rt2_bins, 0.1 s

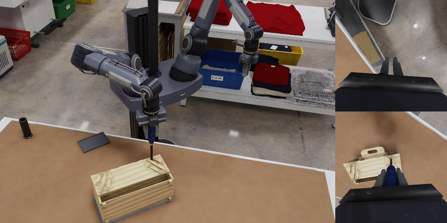R 483 -313 298, 0 0 -100, 23 97 0, 30. L 345 330 312, 0 -1 -100, -26 97 -1, 11. Base. Camera 1339 -799 1186, -66 43 -62, 54 84 2

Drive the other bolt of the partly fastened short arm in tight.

0 128 128 128 128 128 128 254 128 128 128 128 128 128 229 128 128 128
